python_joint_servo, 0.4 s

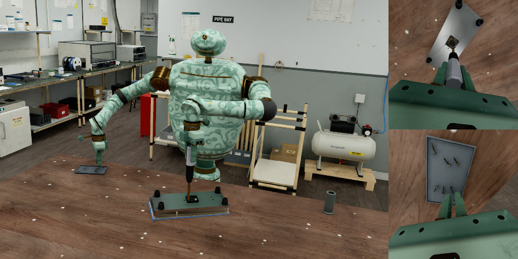R joints -32 59 17 110 85 -91 -96, 262 -495 798, 0 0 -100, -75 -66 0, 10. L joints 91 21 -86 91 121 -112 68, 487 65 998, 0 0 -100, 63 78 0, 29. Torso joints 349. Base. Camera 1757 454 1515, -92 -27 -29, -30 95 5
right.servo_j([-0.559, 1.025, 0.292, 1.923, 1.476, -1.592, -1.670])
right.gripper.move(0.010)
left.servo_j([1.580, 0.361, -1.505, 1.586, 2.118, -1.961, 1.183])
left.gripper.move(0.029)
torso.move(0.349)
base.move(0.000, 0.000, 0.000)

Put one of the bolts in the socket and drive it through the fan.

right.servo_j([-0.559, 1.025, 0.293, 1.922, 1.477, -1.592, -1.670])
left.servo_j([1.583, 0.365, -1.508, 1.601, 2.118, -1.960, 1.194])
left.gripper.move(0.019)
